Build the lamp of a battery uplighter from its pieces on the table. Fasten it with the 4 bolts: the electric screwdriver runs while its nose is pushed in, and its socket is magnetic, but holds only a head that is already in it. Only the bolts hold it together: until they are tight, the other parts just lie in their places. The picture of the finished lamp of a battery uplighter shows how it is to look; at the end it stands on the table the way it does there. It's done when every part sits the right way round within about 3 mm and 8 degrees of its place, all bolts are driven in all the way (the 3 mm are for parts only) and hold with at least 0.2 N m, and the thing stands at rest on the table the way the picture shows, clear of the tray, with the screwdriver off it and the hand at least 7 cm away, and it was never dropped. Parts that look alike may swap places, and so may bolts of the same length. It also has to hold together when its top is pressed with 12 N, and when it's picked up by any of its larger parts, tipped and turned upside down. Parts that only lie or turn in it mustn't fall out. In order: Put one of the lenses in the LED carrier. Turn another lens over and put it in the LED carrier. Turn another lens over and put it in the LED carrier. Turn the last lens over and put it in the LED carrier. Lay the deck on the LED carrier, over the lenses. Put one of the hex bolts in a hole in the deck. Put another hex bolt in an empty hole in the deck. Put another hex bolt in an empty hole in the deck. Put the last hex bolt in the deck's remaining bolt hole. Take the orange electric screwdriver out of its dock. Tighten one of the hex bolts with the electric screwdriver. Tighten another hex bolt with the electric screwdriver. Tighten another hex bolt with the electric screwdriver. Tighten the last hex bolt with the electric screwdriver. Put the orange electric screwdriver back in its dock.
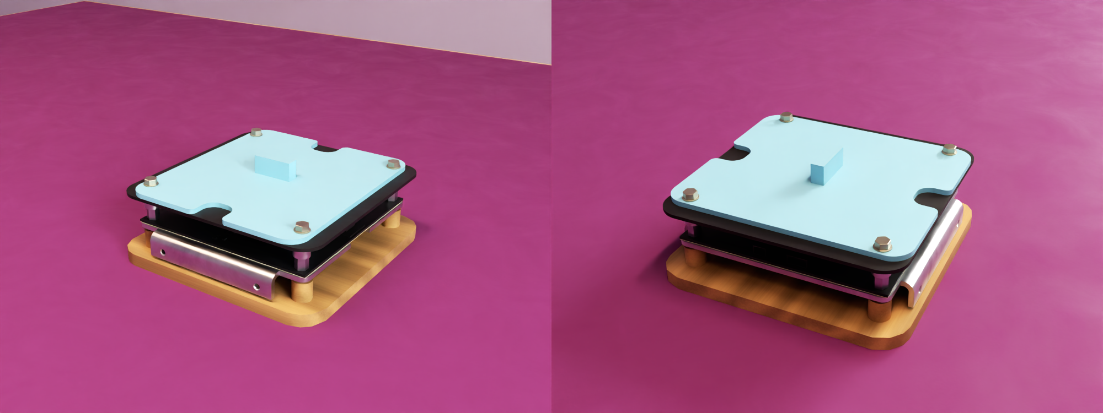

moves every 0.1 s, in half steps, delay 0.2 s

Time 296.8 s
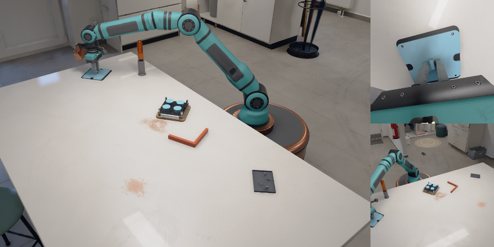C534 R373730717501600499475499403007

R502496499
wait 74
R502492499
R502486499
R503474497
R507462496
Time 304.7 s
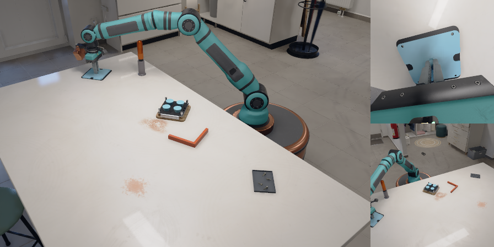C534 R373729717501600499475499403007

R515450487
R527446477
R546446458
R564452445
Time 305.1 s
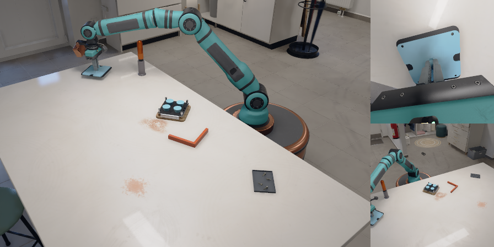C534 R376721714501600499475499403007

R578462431
R587470426
R593474421
R594478419
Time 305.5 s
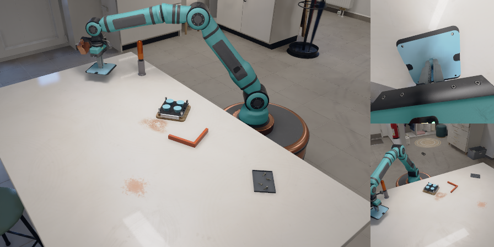C534 R389715702501600499475499403007

R594480419
R594484419
R594484419
R596486418
